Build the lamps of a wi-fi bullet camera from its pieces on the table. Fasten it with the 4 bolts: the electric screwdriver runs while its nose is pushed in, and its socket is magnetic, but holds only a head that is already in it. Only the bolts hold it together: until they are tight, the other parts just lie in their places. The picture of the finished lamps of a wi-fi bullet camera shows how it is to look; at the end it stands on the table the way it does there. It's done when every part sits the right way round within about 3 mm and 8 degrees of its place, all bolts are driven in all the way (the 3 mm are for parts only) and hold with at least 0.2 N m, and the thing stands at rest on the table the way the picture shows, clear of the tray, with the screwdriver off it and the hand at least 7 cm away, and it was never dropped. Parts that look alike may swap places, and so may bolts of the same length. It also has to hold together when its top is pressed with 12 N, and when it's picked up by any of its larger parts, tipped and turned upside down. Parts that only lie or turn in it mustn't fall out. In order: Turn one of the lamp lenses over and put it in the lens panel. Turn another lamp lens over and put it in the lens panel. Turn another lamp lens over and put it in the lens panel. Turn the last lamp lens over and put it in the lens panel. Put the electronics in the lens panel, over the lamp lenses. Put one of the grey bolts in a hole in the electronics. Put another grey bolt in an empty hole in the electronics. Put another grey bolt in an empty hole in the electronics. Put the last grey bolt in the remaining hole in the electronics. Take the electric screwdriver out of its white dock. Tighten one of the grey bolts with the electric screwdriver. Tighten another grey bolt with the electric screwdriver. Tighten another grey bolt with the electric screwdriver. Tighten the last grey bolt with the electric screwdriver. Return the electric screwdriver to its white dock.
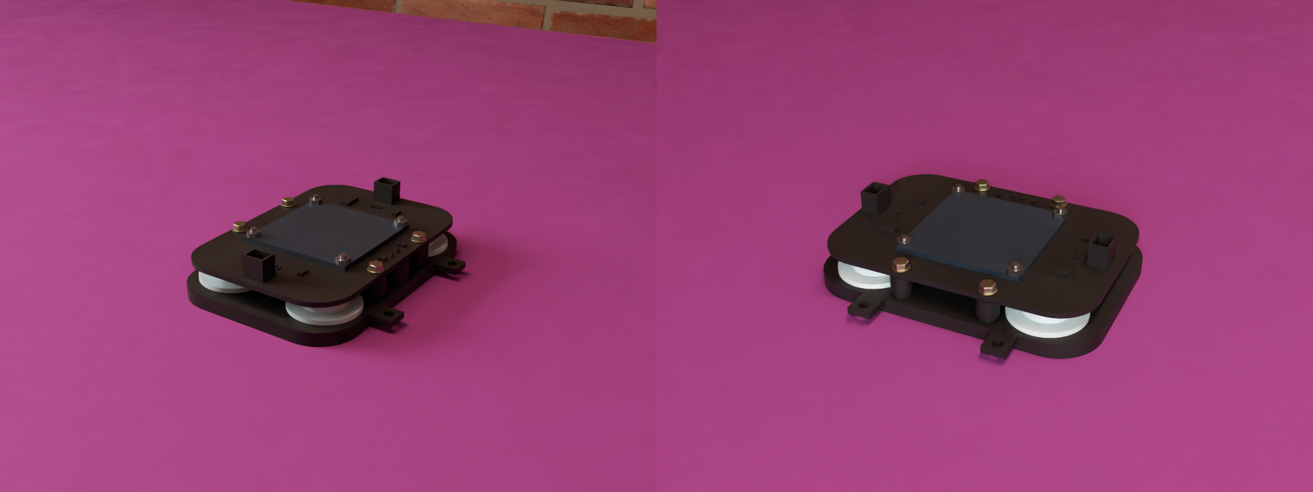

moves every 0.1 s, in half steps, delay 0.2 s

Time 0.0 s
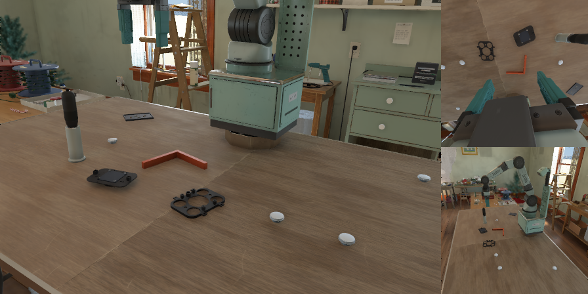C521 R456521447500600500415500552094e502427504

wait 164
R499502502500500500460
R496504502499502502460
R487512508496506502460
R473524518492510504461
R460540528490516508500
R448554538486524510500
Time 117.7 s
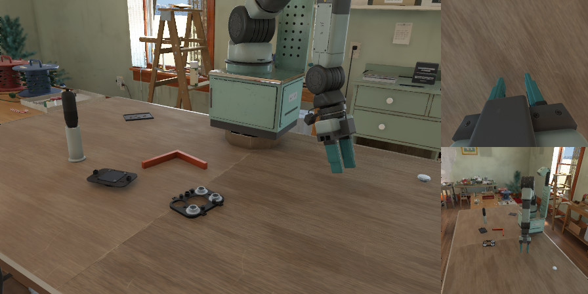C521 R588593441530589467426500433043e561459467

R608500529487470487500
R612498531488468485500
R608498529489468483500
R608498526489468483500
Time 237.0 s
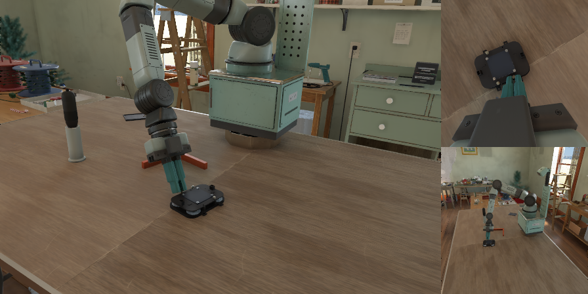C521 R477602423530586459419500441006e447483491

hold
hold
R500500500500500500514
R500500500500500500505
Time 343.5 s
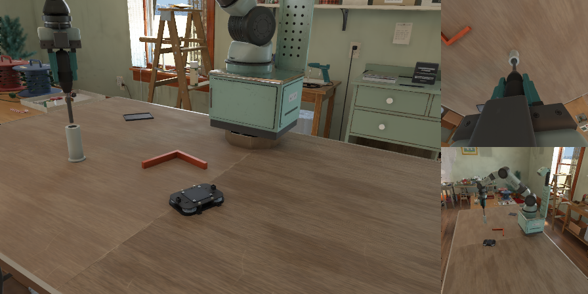C521 R395548476500600501412500452036e464450499

R501542503e488518489
R500556500
R500562500
R502560501
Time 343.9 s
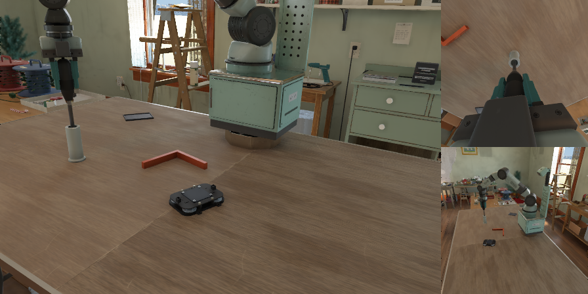C521 R395557477500600501412500452036e461454497

R502558501498500499500
R500552500
R499536502
R500522500
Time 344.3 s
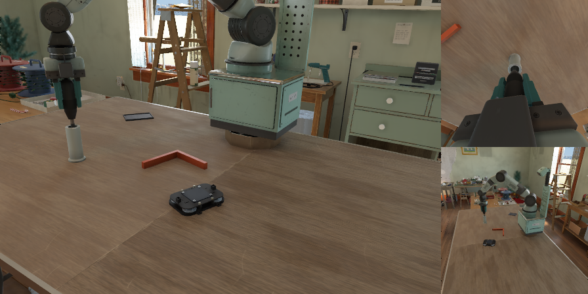C521 R395569477500600500412500452036e457460496

R500508500
R500502500
hold
hold
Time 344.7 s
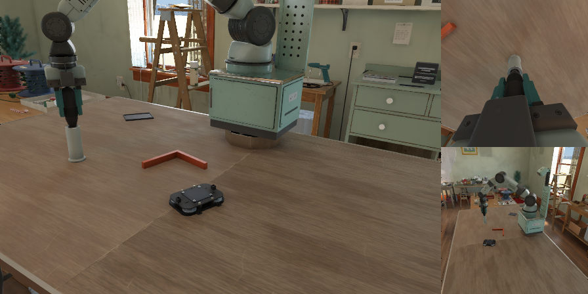C521 R396572477500600500412500452036e456462496

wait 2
R500500500
R500506500
R498508499
R498506499
R500504500
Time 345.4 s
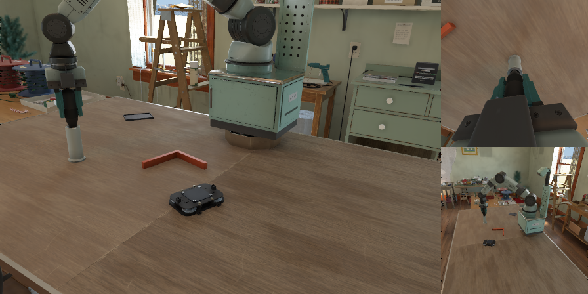C521 R395574477500600500412500452036e455463496

R500504500
R500504500
R500498500
hold
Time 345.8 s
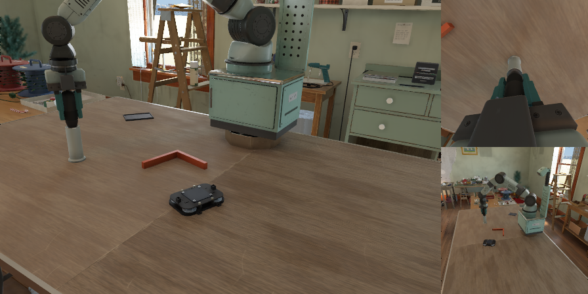C521 R395575477500600500412500452036e455463496

hold
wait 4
R500500500500500500521
hold
hold
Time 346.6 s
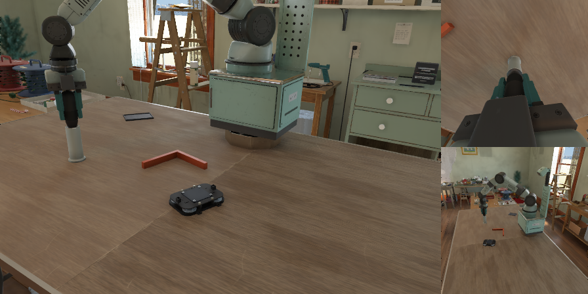C521 R395575477500600500412500452044e455463496

hold
R502498501
R502492501
R500478500
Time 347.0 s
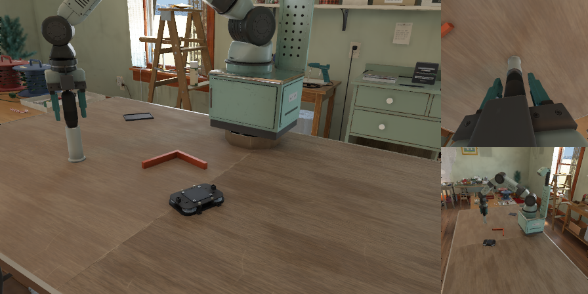C521 R396574477500600500412500452057e455463496

R498456499
R498438499
R500428500
R502428501
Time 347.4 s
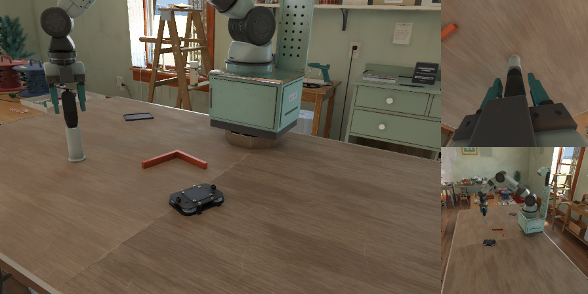C521 R395564477500600500412500452057e458458497

R502432501
R500442500
R500460500
R500480500
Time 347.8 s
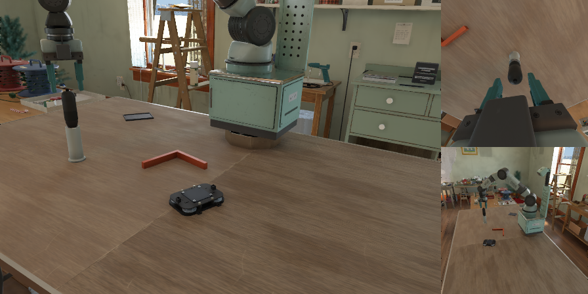C521 R396551477500600500412500452057e462452499

hold
hold
hold
hold
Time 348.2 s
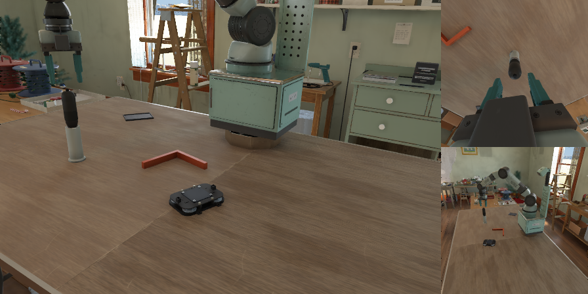C521 R396550477500600500412500452057e463451500

hold
hold
hold
hold
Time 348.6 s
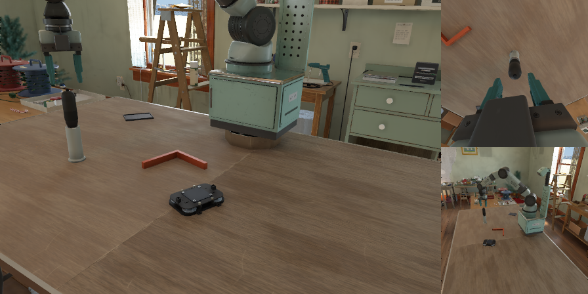C521 R396550477500600500412500452057e463451500

hold
hold
hold
hold
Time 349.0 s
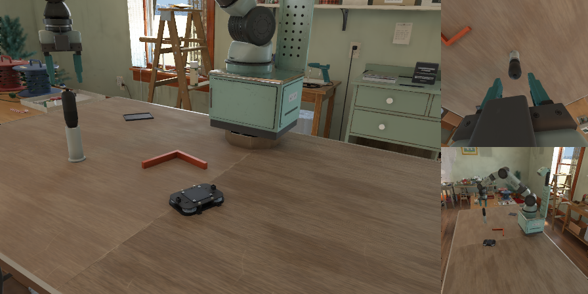C521 R396550477500600500412500452057e463451500

done
